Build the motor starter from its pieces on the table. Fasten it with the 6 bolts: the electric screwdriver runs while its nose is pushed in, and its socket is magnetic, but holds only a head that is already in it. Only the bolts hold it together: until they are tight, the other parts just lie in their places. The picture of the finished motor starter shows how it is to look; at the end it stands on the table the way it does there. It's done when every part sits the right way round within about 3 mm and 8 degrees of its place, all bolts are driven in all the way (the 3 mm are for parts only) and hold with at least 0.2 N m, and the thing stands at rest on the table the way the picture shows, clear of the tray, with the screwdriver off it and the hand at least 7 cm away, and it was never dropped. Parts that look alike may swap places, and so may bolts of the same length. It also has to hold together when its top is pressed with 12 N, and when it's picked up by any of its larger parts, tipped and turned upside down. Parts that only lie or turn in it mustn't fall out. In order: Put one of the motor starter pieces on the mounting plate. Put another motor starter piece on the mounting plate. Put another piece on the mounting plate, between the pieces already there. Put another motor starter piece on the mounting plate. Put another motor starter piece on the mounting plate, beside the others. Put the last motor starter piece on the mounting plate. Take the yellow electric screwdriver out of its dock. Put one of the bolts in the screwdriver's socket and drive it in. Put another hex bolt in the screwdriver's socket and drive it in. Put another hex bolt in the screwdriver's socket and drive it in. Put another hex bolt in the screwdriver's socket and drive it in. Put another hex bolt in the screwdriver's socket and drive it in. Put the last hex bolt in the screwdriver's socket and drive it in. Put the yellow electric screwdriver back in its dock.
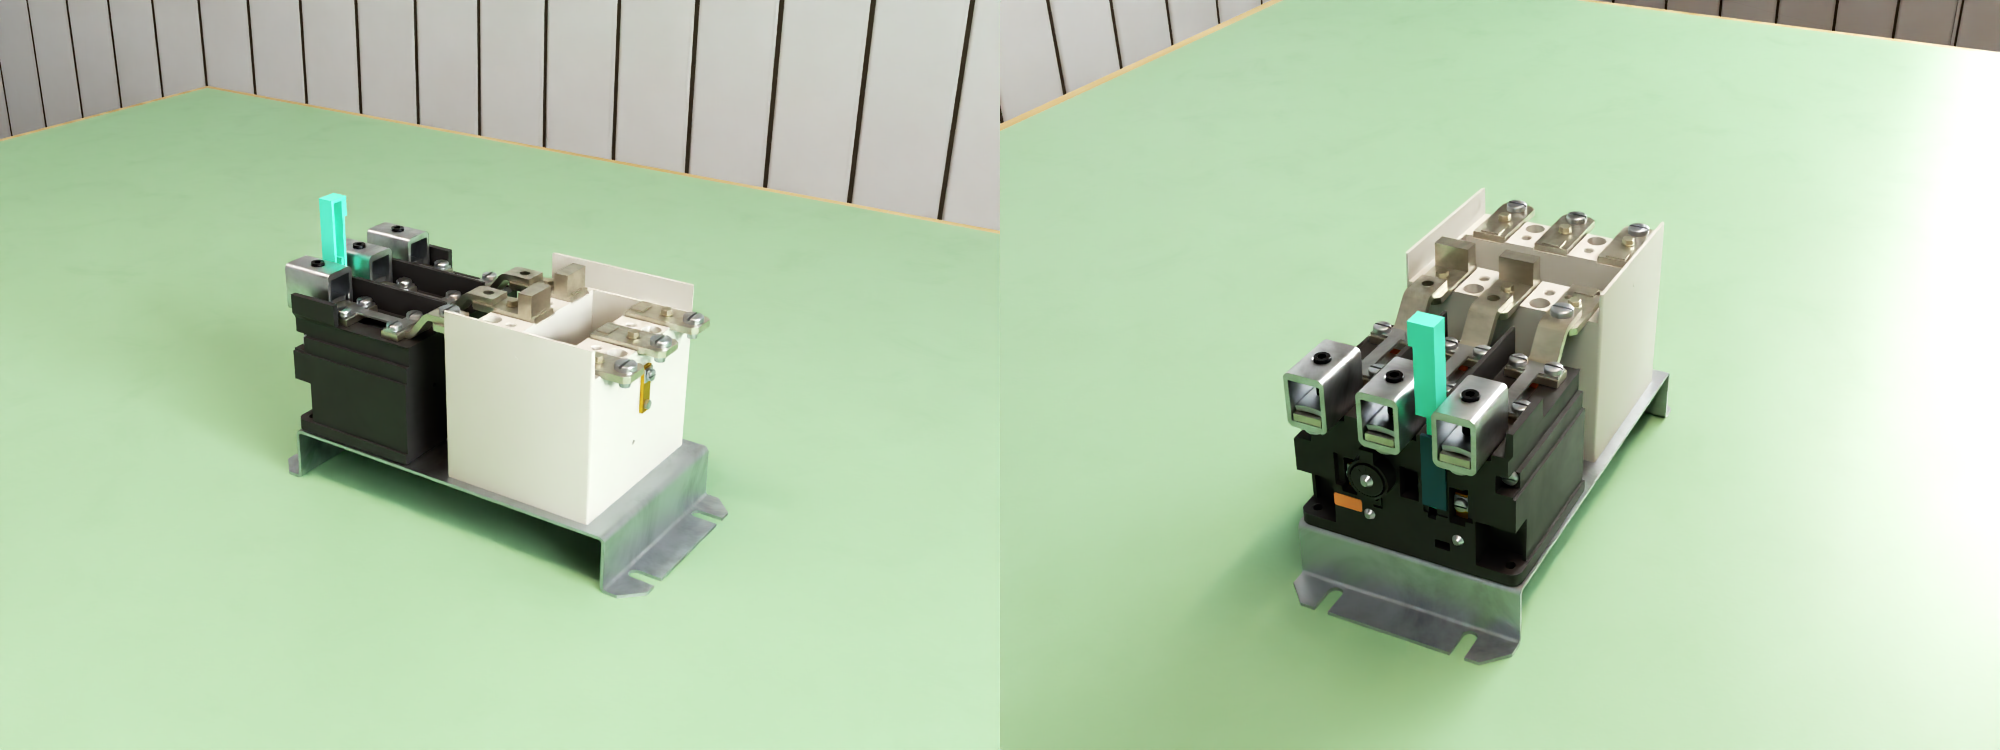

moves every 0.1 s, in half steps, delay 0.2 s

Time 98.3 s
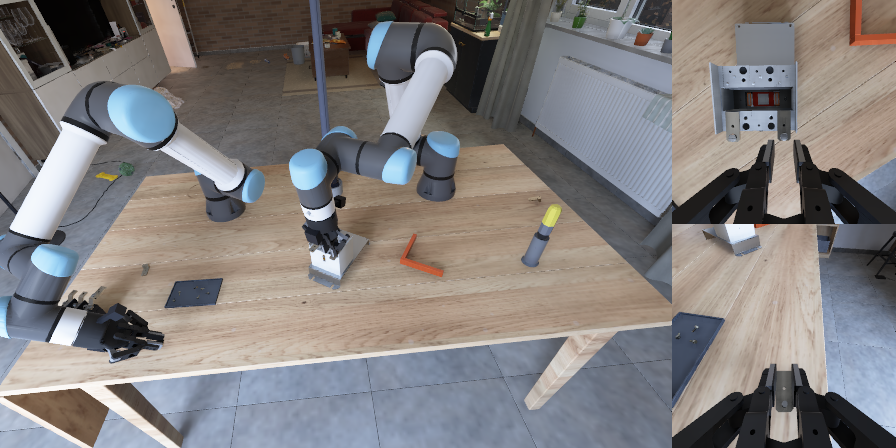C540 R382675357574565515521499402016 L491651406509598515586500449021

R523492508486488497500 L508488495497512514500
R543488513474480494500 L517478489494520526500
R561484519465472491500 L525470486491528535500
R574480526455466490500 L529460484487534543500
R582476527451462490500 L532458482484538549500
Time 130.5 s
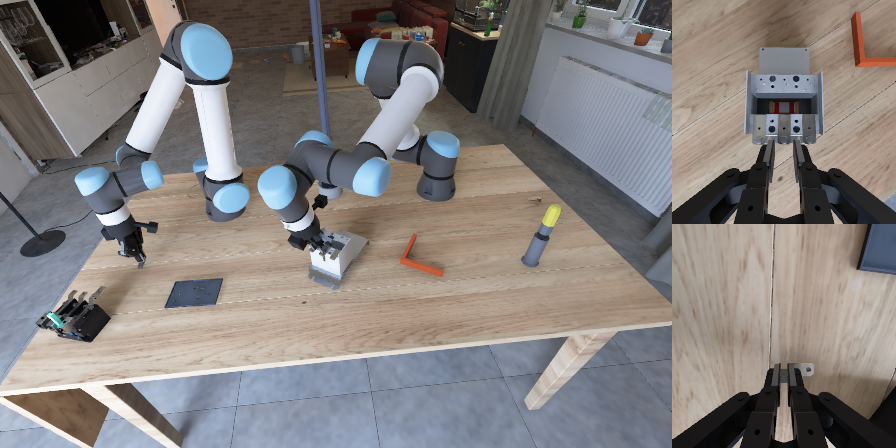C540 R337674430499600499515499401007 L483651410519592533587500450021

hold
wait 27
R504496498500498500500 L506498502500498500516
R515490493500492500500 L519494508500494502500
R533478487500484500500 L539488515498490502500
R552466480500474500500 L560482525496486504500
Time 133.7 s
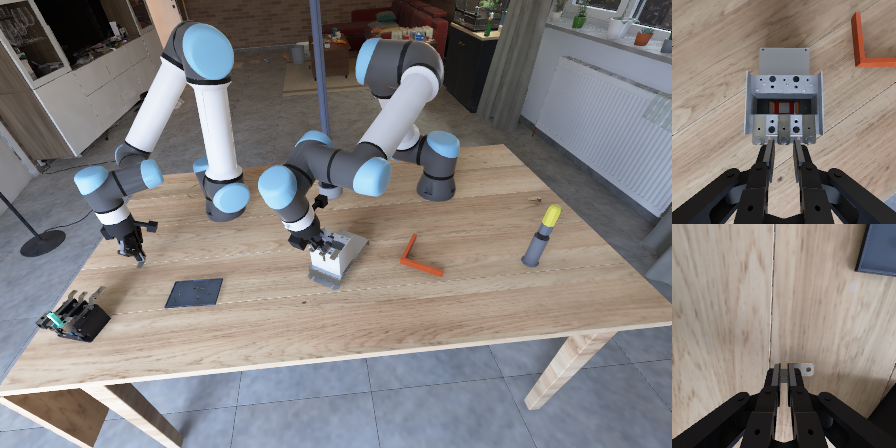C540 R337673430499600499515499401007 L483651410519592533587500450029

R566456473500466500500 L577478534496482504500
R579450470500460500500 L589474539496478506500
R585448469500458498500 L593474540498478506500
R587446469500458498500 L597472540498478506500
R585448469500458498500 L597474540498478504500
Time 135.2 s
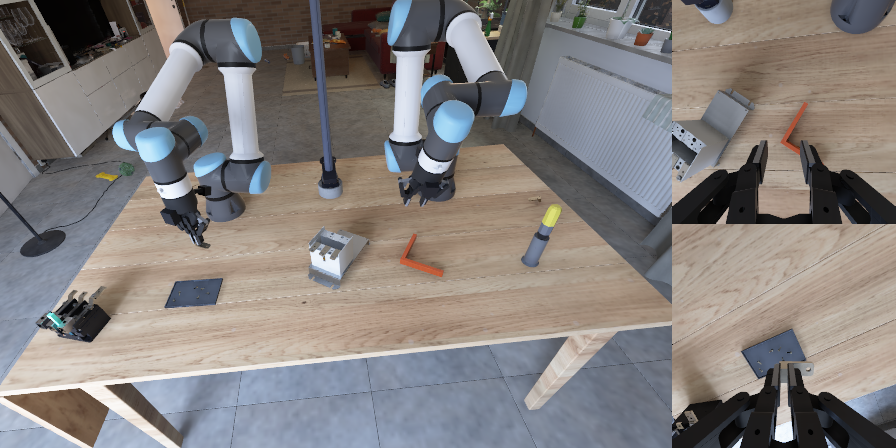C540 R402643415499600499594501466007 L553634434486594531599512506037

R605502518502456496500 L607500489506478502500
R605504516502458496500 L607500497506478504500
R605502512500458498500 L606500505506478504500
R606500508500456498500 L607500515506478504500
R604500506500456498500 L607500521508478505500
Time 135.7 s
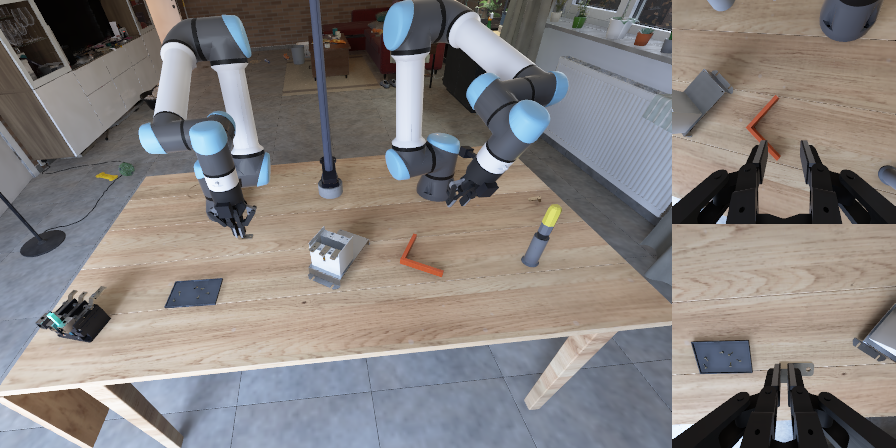C540 R430644420499600500600501505007 L582634431475592530595517528037

R604502506500458496500 L606498525508480505500
R606502507500458496500 L606498525508480505500
R606500507502458498500 L604500524510480505500
R608500507502458498500 L606502525510478505500
R608502505500458498500 L606502527510480505500
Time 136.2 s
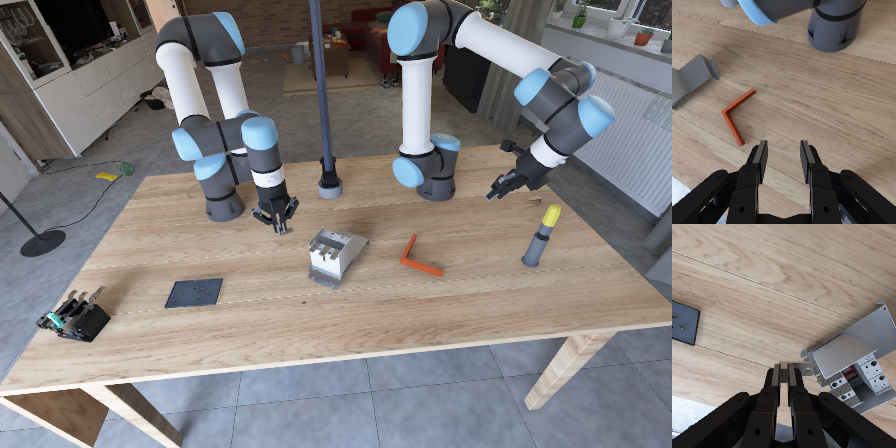C540 R458644422500600500590501544007 L610633437463589528586520548037

R606502501500458498500 L604504528512480505500
R602504498500458498500 L598512534511480507500
R594508498502460496500 L587526543511480507500
R579516496502468496500 L576538552511480507500
R556522497500478498500 L567548562512482505500
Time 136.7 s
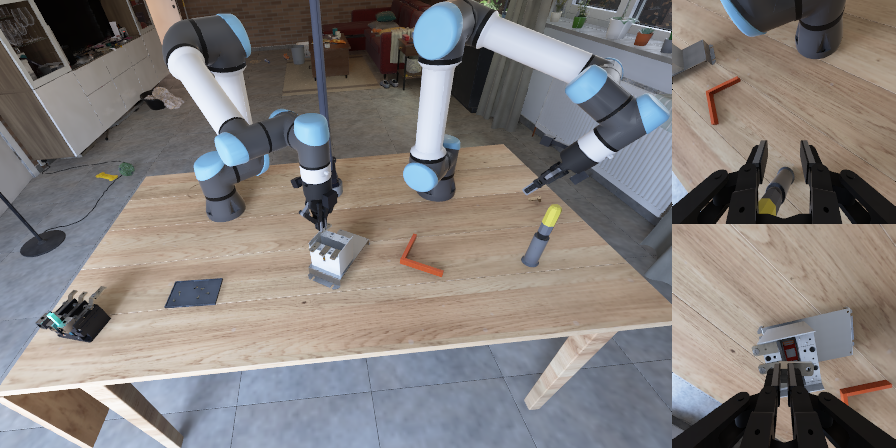C540 R487644424499600500566501575007 L637635445453584527573520565037

R534524497500486498500 L565556567512482505500
R514520497 L561558569513482507500
R504514498500498498500 L561558569513482507500
R500506500 L561556569514482505500
L561556569514482505500
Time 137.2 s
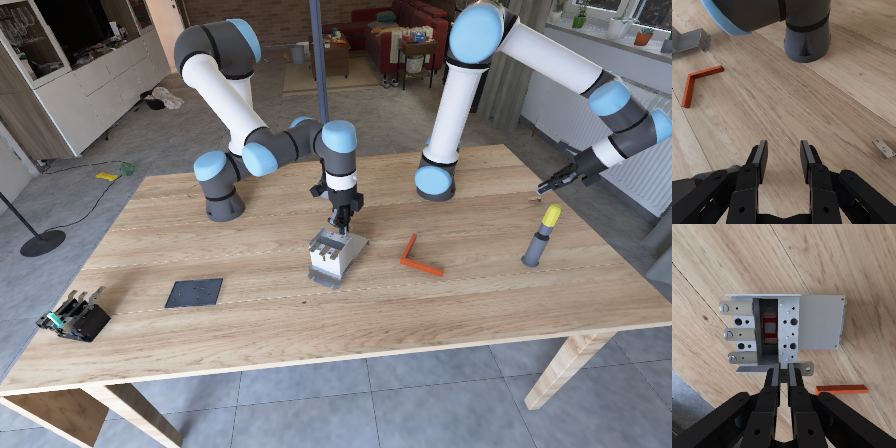C540 R501649423500600501550499587007 L656647461442577526558517580037

L561556567516482505500
L561558567516484505500
L563558567516484505500
L559556565513484507500
L553550560513486507500
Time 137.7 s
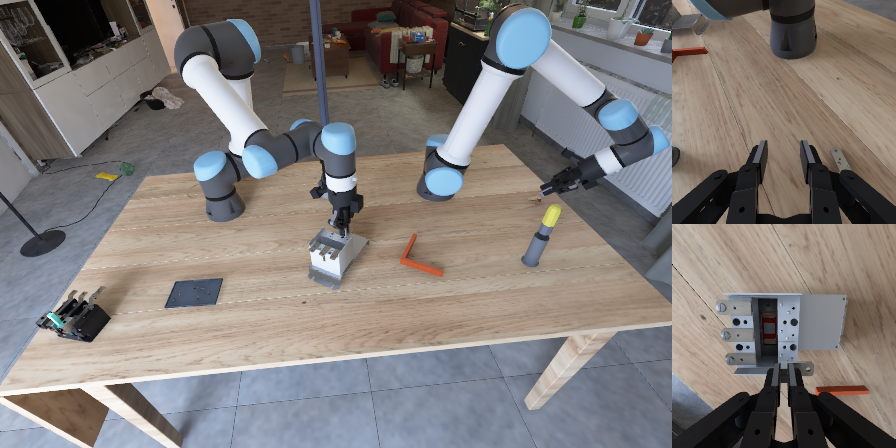C540 R501650423501600501550499587007 L672663479433570524542509590037

L542540548512490505500
R500500500500500502500 L529528532510494501500
L516516519506496500500
L507506507
L502502500
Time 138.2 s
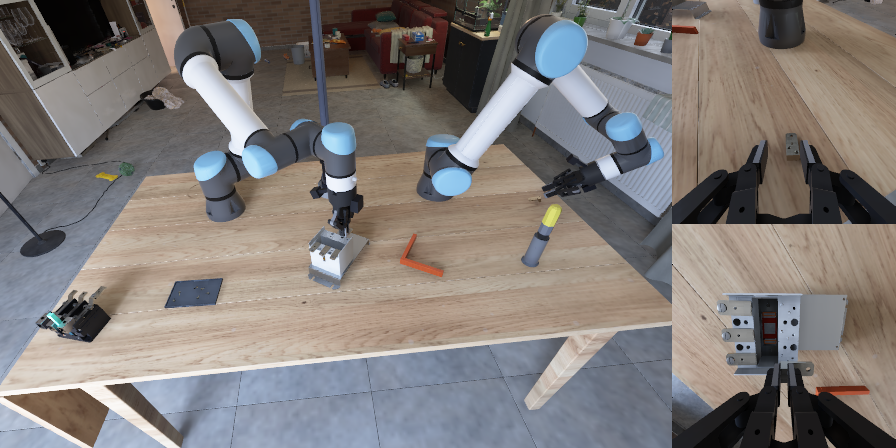C540 R501650423500600501550499587007 L685674493426564523531501595037

hold
hold
hold
hold
hold
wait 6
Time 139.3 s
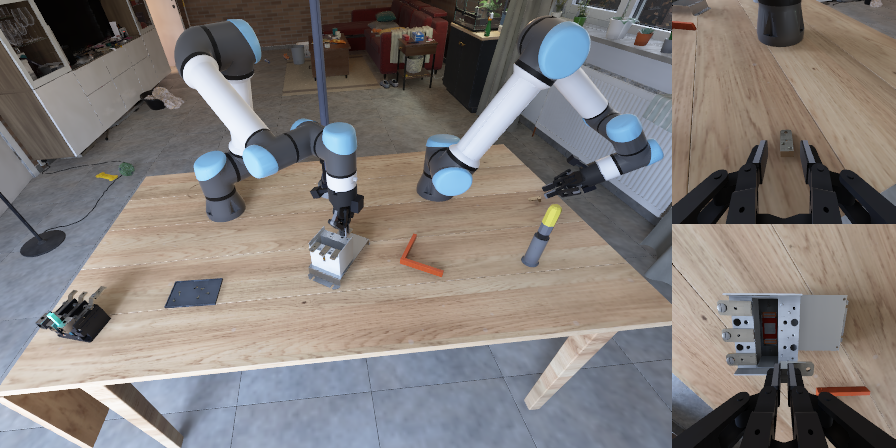C540 R501650423500600501550499587007 L686675494426564523530500595037

R500504500
R500510500
R498514498498500500500
R498516498
R500518498
R500516498
R500510500
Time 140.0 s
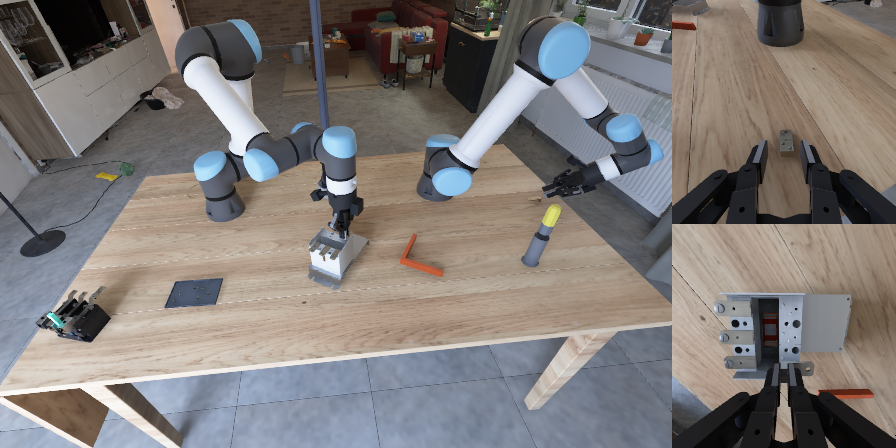C540 R500652423500600500550500587007 L686675494426564523530500595037

R500506500
R502506500
R502508500
R500506500
hold
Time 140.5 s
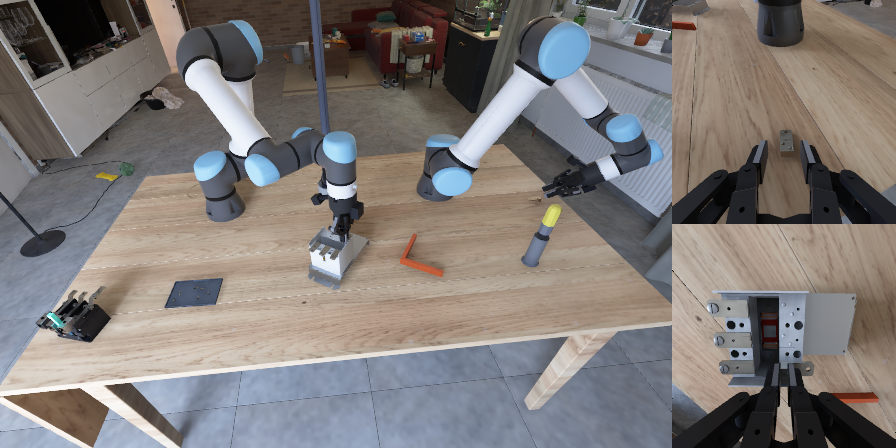C540 R501655423500600500550500587007 L686675494426564523530500595037

hold
R498506502
hold
hold
R498504502
hold
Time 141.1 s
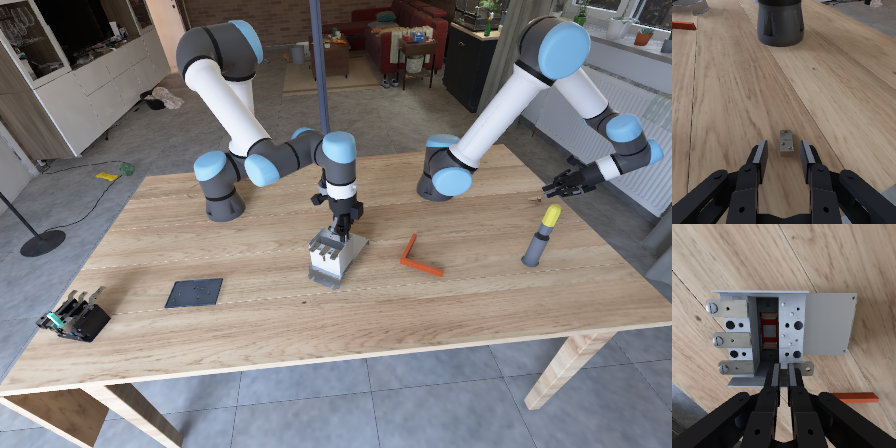C540 R501655423500600500550500587007 L686675494426564523530500595037

R498504502
hold
R496502502
hold
hold
R498502500
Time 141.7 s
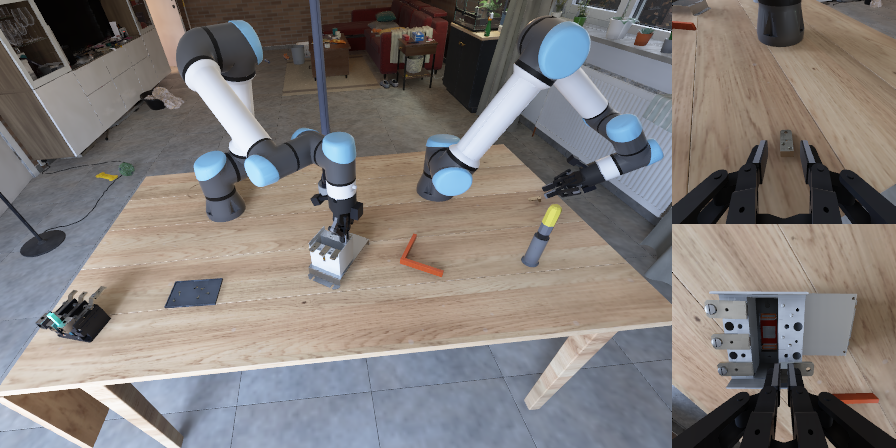C540 R500656423500600500550500587007 L686675494426564523530500595037

hold
hold
R500502500
hold
hold
hold
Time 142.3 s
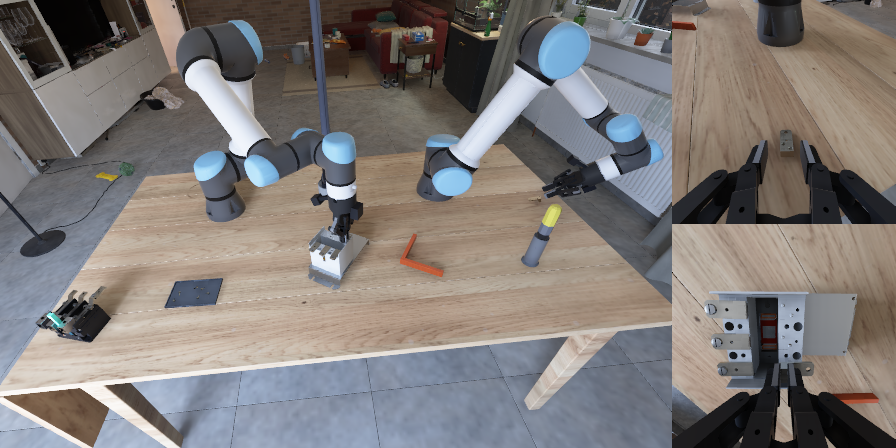C540 R500656423500600500550500587007 L686675494426564523530500595037

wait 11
R498502500500500500514
R498502500500500500507
hold
hold
hold
R502496500
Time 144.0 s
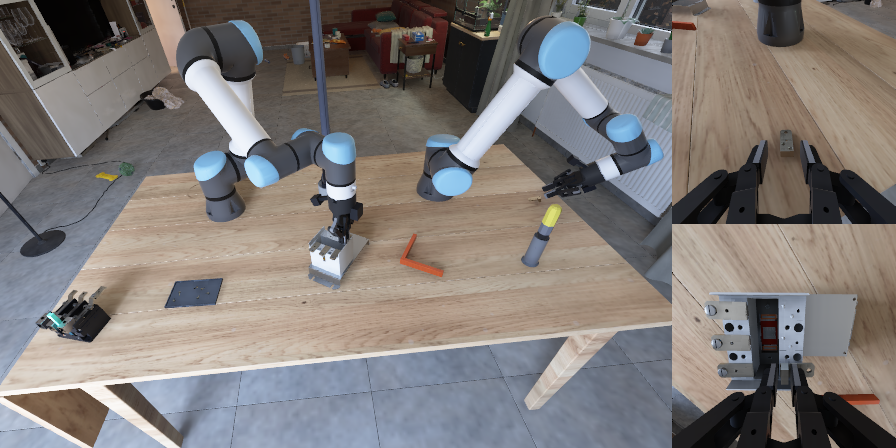C540 R500656423500600500550500587014 L686675494426564523530500595037

R502490500
R500476500
R500464500
R500464500
R500472500
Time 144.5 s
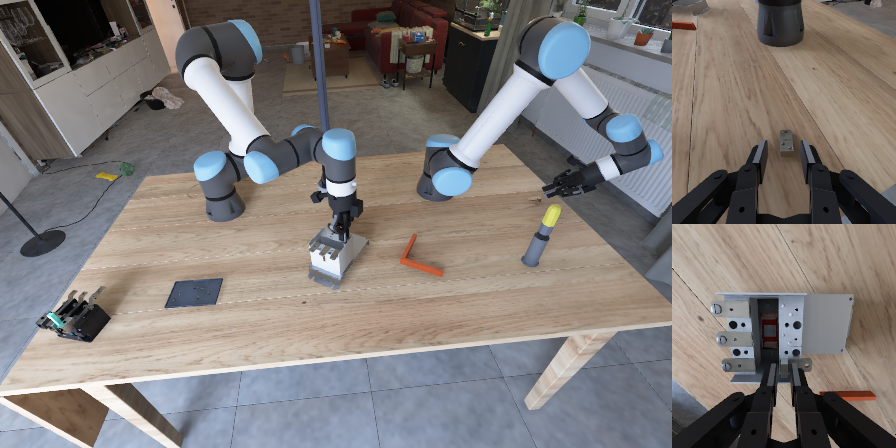C540 R500652423500600500550500587014 L686675494426564523530500595037

R500486498
hold
R500500500
hold
hold
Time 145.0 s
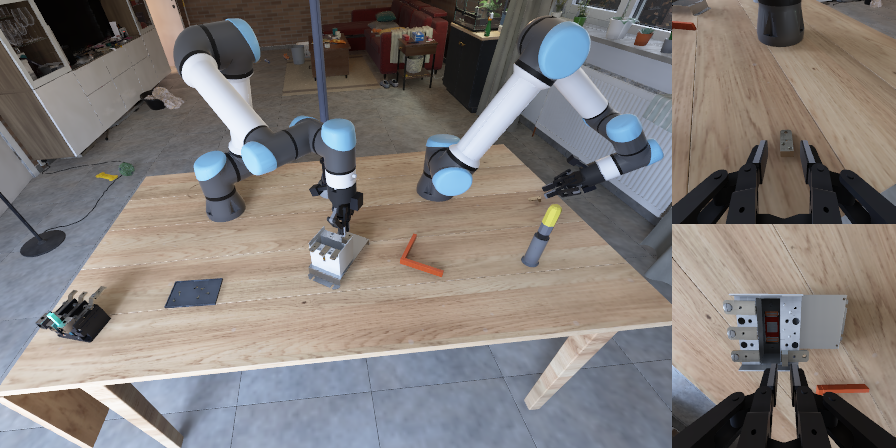C540 R500647423500600500550500587014 L686675494426564523530500595037

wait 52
L498502502500500500490
L494506504
L485512507500498500500
L477522510
L471528512500496500500
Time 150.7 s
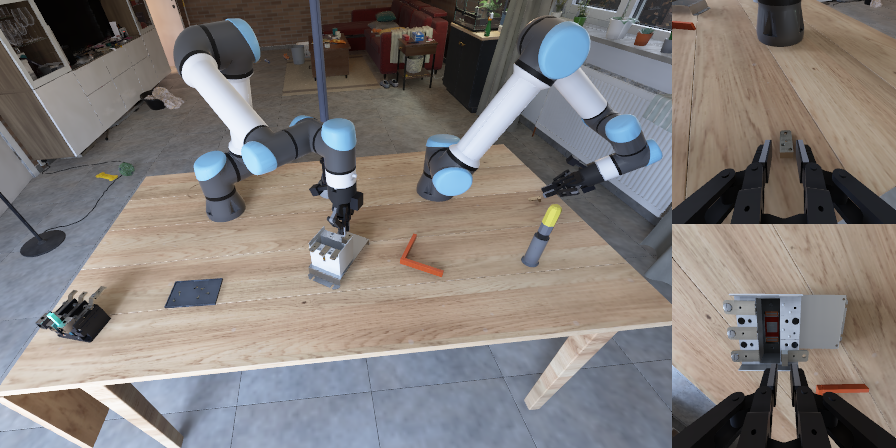C540 R500647423500600500550500587014 L685676495426564523530500595027

L473526510
L479518508
L486512505
L492508503
hold
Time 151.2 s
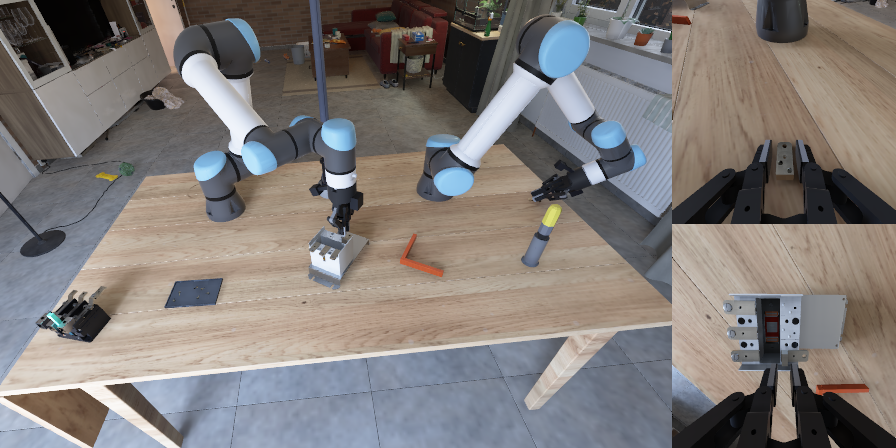C540 R500647423500600500550500587014 L679682497426563521528500596027

L498502500
L498500500
L498500500500500500473
hold
hold
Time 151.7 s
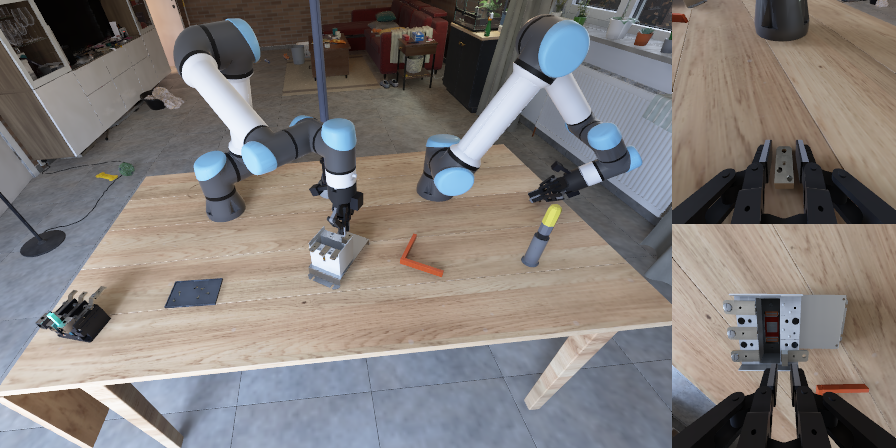C540 R500647423500600500550500587014 L678683498426564521528500596027

hold
hold
L500496500
L500492500
L500484500
L500476500
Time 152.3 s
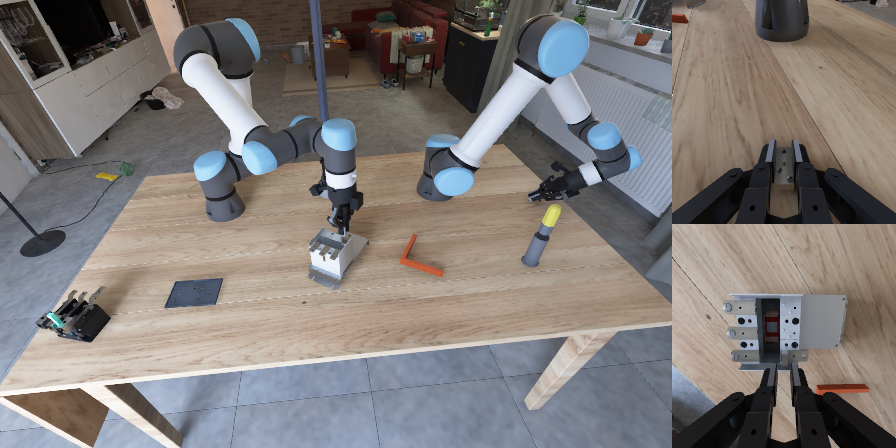C540 R500647423500600500550500587014 L677683498426564521528500596017

L502470500
L500470500
L500476500
L500484500
L500492500
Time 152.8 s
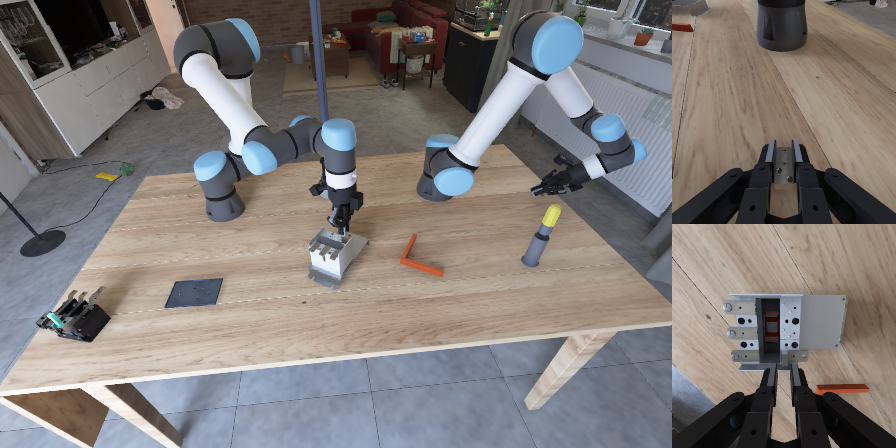C540 R500647423500600500550500587014 L678676498426564521528500596017

hold
hold
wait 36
R500500500500502498510 L498498498
R502494500498510496500 L495488490496506502500
R504486498495520494500 L488476479490512503500
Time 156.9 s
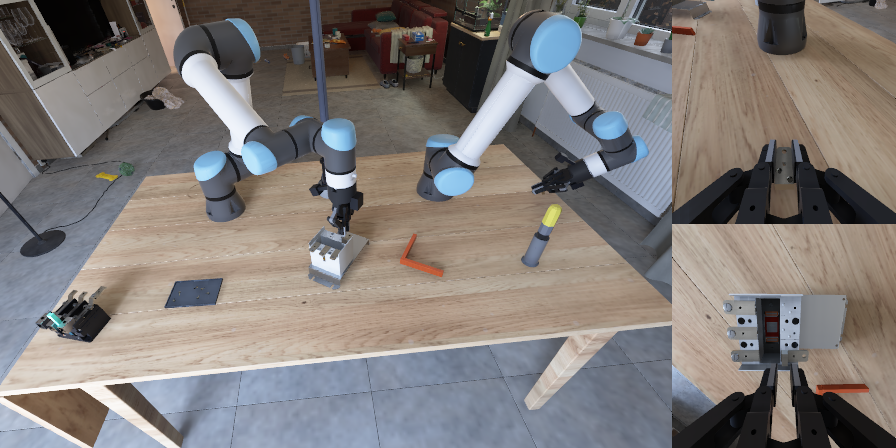C540 R500647423500600500550500587014 L678674498426564521528500596017

R508474499491534489500 L479460464484520505500
R510466499489546485500 L472444452477526508500
R510460497487554481500 L466434443473530512500
R510458495488560477500 L463430439471534514500
R512456495490562473500 L461428437471534516500
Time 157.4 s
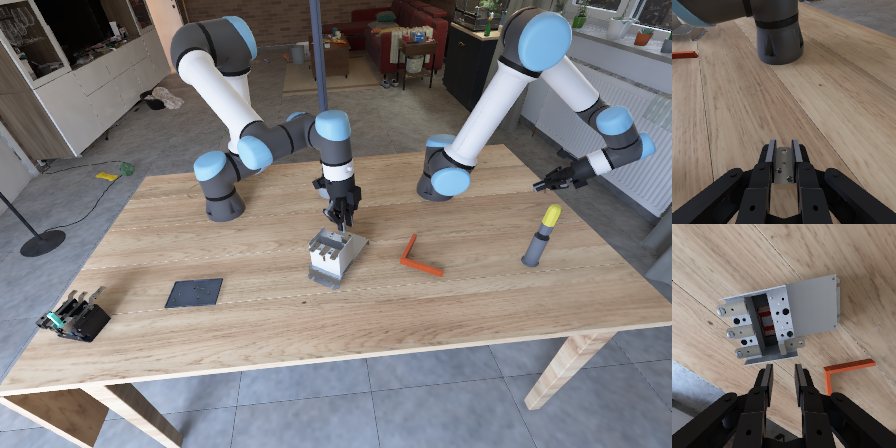C540 R502642423507600493570500572024 L673666491427564524541512590017

R514456497492560471500 L461428437471534516500
R514456497494558469500 L461428435471534516500
R512456499497558468500 L461426435470534518500
R512456497499558466500 L461426435470532520500
R512456497501556464500 L461426437470532520500
